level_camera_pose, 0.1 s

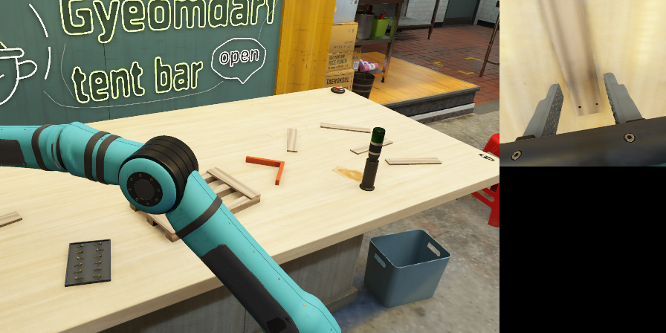R -663 693 895, 0 100 0, 70 0 -71, 48. Base. Camera 725, 3 47 88, 100 -7 0
R334673474500600500570500429048 B500500500

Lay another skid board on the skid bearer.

R335676474500600499569500428048
